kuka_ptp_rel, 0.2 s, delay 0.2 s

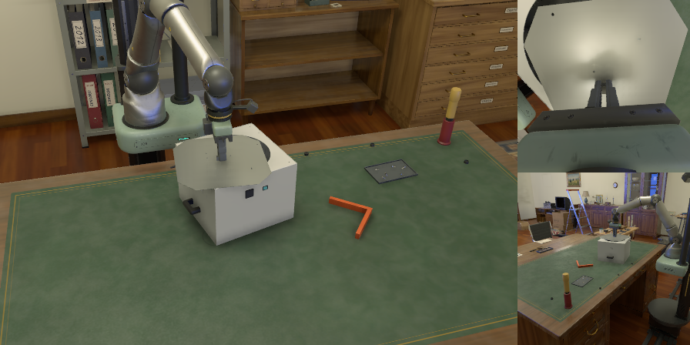R joints -14 27 3 87 0 66 111, 571 156 211, 0 3 -100, 100 -8 0, 8. Torso joints 430. Base. Camera 1854 -133 1065, -79 24 -57, 28 96 2

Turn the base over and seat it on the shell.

PTP_REL {A1 0.61, A2 -0.24, A3 0.84, A4 -1.88, A5 -0.30, A6 2.23, A7 -4.44}
GRIP(0.0)
